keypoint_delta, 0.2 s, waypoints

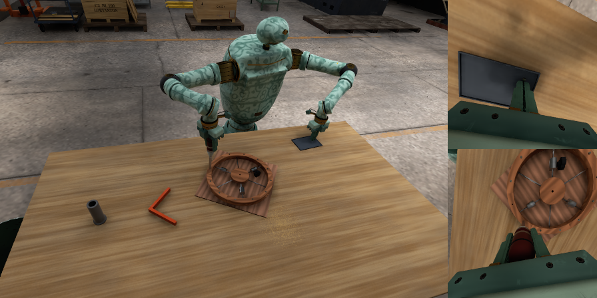R -11 690 790, 7 99 7, 71 0 -71, 35. L 571 856 1090, 0 100 0, 92 0 39, 2. Base. Camera 1631, 4 66 75, 100 -6 0

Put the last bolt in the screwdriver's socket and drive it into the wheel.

R499503500508500493494501507 L497489498490501496499500499 B500500500
